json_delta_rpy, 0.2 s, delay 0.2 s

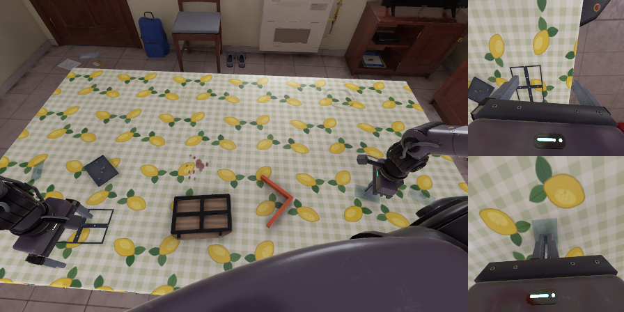R 279 -570 16, 0 0 -100, 77 -64 0, 5. L 402 298 131, 0 1 -100, -87 50 0, 110. Base. Head -20 55. Camera 122 -26 709, 54 -20 -82, -34 -94 0

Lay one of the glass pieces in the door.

{"right": {"position": {"x": -10.3, "y": 20.3, "z": 14.2}, "rotation": {"roll": 0.0, "pitch": 0.0, "yaw": 5.4}}}
